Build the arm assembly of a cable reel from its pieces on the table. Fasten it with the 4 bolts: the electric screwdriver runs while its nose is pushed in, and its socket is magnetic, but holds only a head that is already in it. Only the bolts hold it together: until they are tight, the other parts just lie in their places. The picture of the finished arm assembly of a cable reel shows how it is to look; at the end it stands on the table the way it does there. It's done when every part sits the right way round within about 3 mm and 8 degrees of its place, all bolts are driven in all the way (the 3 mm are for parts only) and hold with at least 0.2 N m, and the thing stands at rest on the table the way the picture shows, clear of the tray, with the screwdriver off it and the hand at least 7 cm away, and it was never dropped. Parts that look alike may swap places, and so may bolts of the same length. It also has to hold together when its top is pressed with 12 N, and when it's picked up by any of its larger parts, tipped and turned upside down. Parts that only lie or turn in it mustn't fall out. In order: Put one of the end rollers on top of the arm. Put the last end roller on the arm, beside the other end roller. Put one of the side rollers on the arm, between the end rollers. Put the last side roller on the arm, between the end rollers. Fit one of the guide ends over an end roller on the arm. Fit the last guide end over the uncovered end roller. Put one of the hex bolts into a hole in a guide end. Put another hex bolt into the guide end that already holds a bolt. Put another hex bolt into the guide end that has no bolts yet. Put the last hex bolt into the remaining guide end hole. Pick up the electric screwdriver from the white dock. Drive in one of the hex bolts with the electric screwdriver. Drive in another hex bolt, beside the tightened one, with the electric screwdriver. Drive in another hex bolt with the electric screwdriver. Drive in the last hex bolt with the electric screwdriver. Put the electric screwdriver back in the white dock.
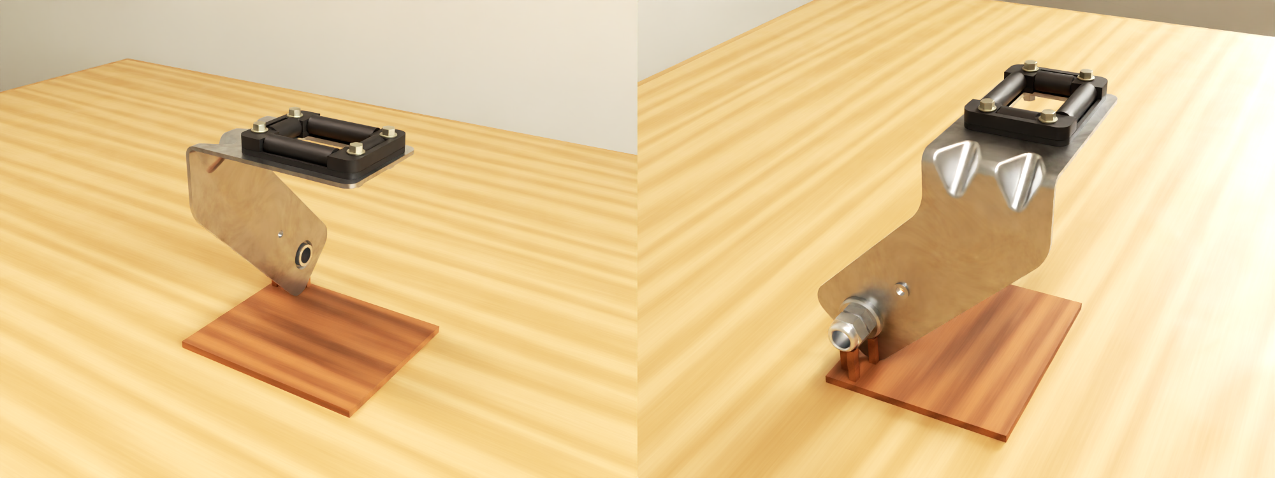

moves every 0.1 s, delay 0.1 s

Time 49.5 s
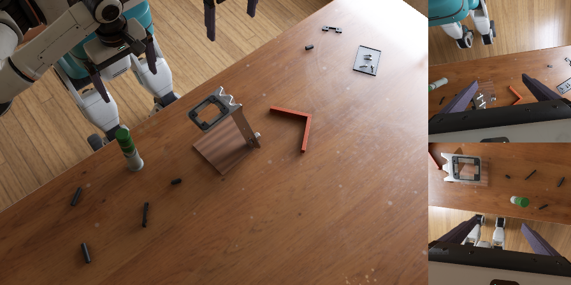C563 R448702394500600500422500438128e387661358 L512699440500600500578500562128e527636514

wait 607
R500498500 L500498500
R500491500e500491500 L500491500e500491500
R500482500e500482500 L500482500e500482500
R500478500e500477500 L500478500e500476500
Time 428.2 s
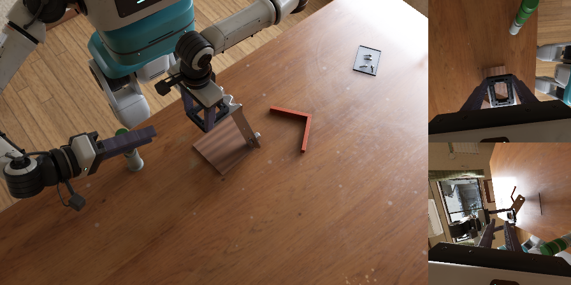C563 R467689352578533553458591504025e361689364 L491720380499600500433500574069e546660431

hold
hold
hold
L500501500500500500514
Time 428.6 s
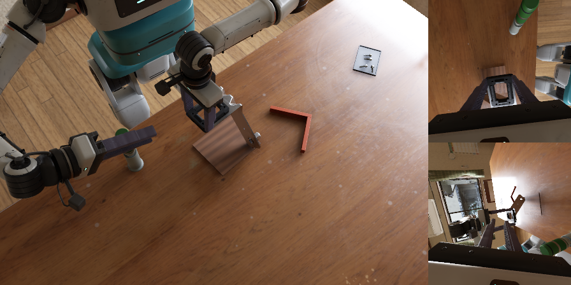C563 R467689352578533553458591504025e361689364 L491720380499600500433500574069e546660431

L500501500500500500507
hold
hold
L500500500500500500496
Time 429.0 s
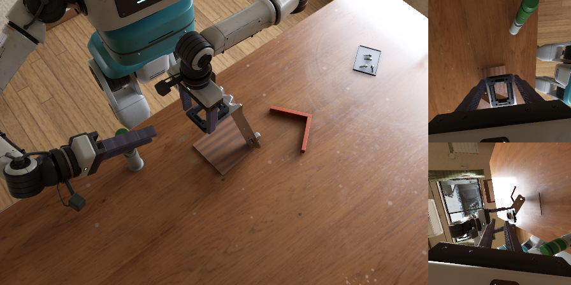C563 R467689352578533553458591504025e361689364 L491721380499600500433500574083e546660431

hold
L500499500
L500496500
L500491500
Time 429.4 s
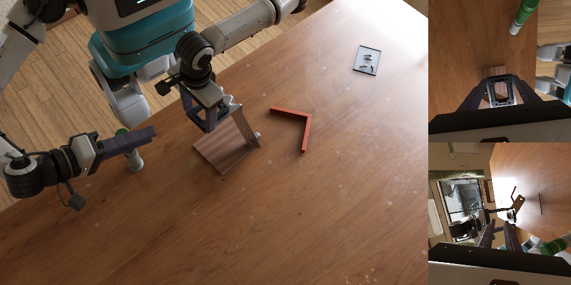C563 R467689352578533553458591504025e361689364 L491720380499600500433500574079e546660431

L500487500500500500497
L500486500
L500491501
hold
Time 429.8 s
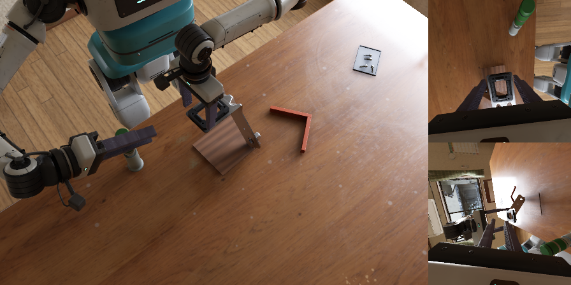C563 R467689352578533553458591504025e361689364 L491715380499600500433500574079e545658431

hold
hold
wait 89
L500499500500499500500
L501497500500497500500
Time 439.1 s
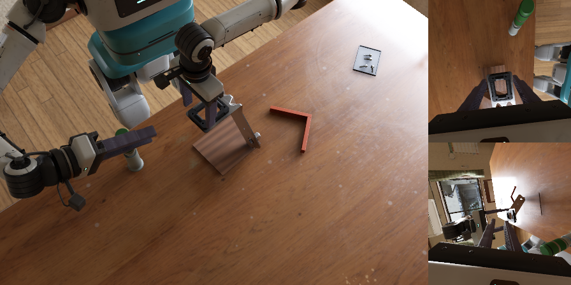C563 R467689352578533553458591504025e361689364 L491715380499600500432500574076e546658431

L505494502500494500500
L514492508500489500500
L523491515500485500460
L533492521500483500460
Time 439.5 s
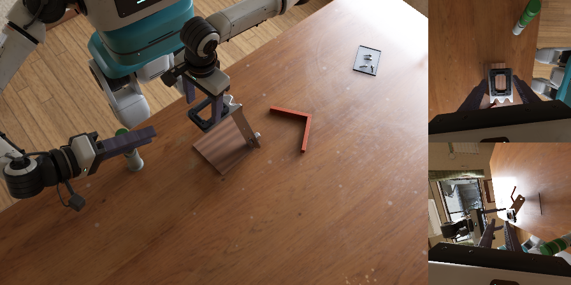C563 R467689352578533553459591504025e361689364 L496712382500600500424500565076e548656433

L541494524501481500460
L544495525501481500500
L544496525501481500460
L543496525501481500464
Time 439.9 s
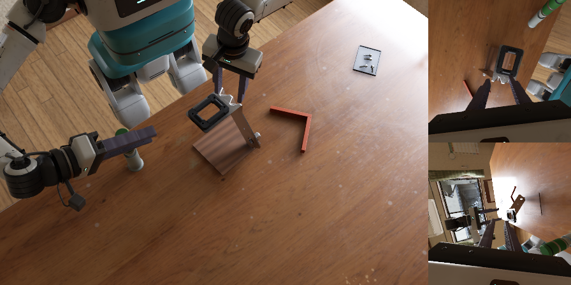C563 R467689352578533553459591504025e361689364 L513709393499600499409500541042e561656446

L542496525501481500500
L542499525501481500500
L543504525501481499500
L543512523501481499500
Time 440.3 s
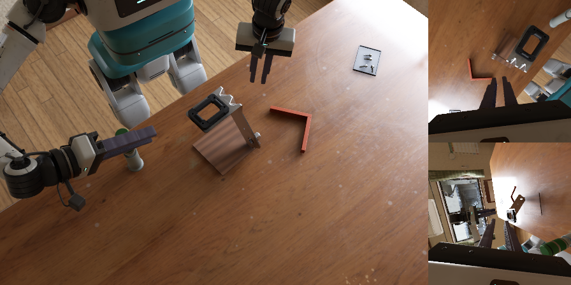C563 R467689352578533553459591504025e361689364 L532709404499600500401499512017e571657464

L542518522501481500500
L540520522500480500500
L539520522500481499500
L539519522500481499500
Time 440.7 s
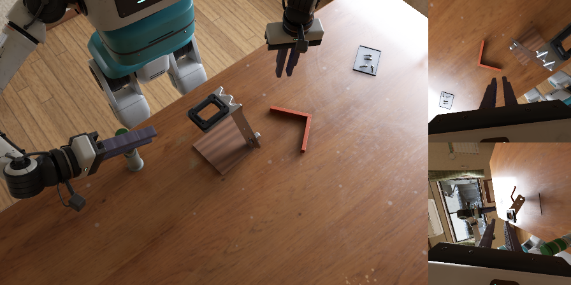C563 R467689352578533553458591504025e361689364 L550716414499600500402499482017e577661481

L539519521501481500500
L539521522501481500500
L540522522500481499500
L540521524500481499500
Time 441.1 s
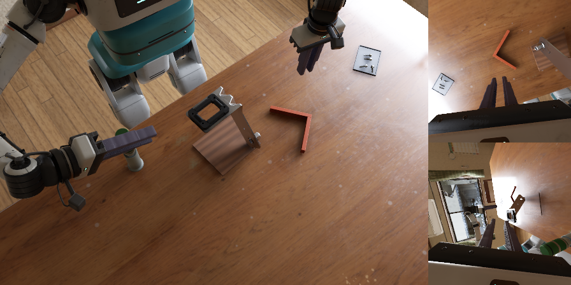C563 R467689352578533553458591504025e361689364 L568725424499600500411499454017e578666496

L540521524500481500500e497502528
L540521524500481500500
L540520523500481499500
L539520522500481499500
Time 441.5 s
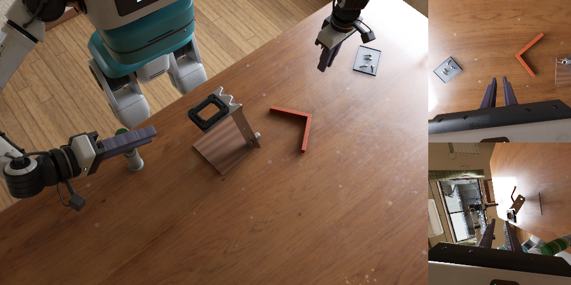C563 R467689352578533553459591504025e360688364 L583733433499600500426499433017e577668508

L540519521500480499500
L540520522500480500500
L540520523500481500500
L540520524500481499500
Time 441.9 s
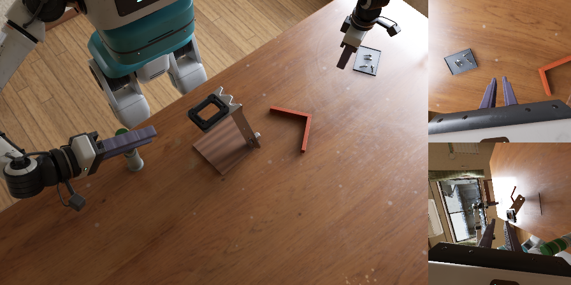C563 R467689352578533553458591504025e360688364 L601742443499600500449500414017e576670513

L541520524500481499500
L541520523500481499500
L538520521500482499500
L532520517500485499500
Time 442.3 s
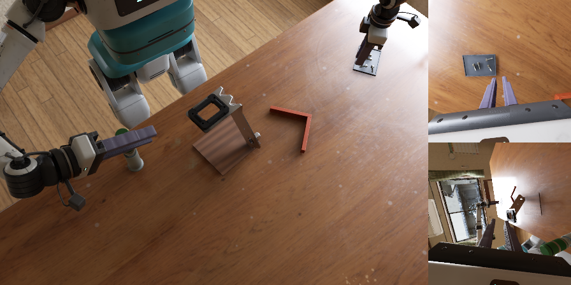C563 R467689352578533553458591504025e360688364 L621752455499600500480500402017e576672514

L525518513500489499500
L515513507501493499500
L507509503
L502504501500499499500
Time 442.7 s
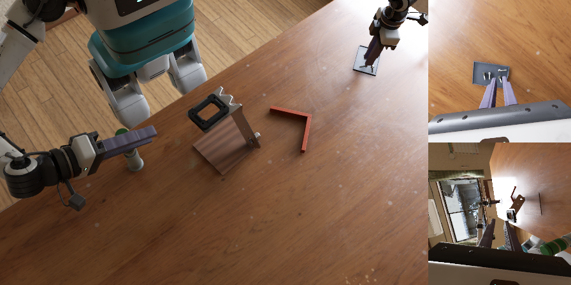C563 R467689352578533553458591504025e360688364 L630759460499600500495500400017e576675509

L501501500
hold
hold
L500500500
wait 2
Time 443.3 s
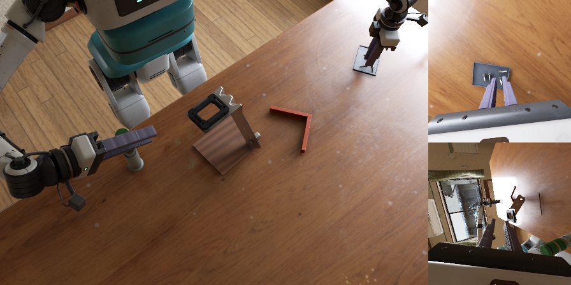C563 R467689352578533553458591504025e360688364 L630760460500600500495500400017e577675509

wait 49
L500501500
L500503499
L501506499500499500500
L501509499
L500510499
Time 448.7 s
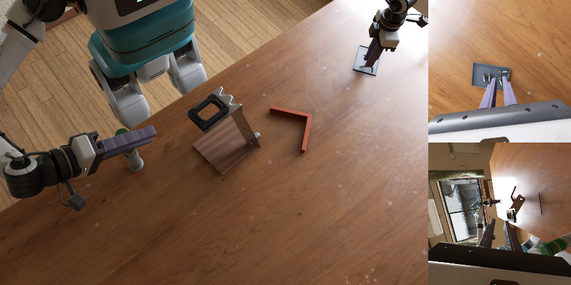C563 R467689352578533553458591504025e360688364 L630761460500600500496500400017e577675508

L500509500
L501507500
L500504500500499499493
L499502500
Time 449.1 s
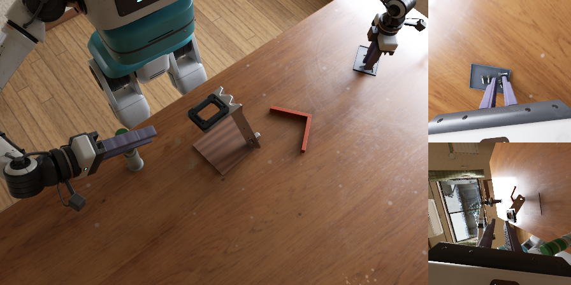C563 R467689352578533553458591504025e360688364 L631765460500600500496500400017e577677507

L500501500500500500500
L500500500500500500504
L500500500500500500496
hold
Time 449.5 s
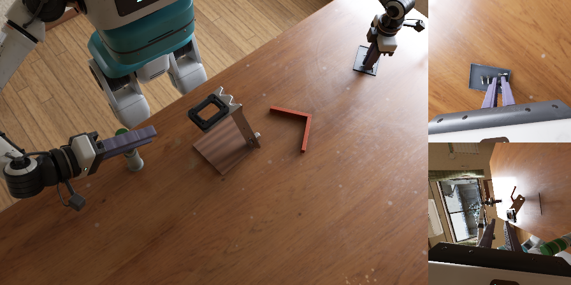C563 R467689352578533553458591504025e360688364 L631766460500600500497500400011e577677507

hold
L500500499500500500504
hold
hold
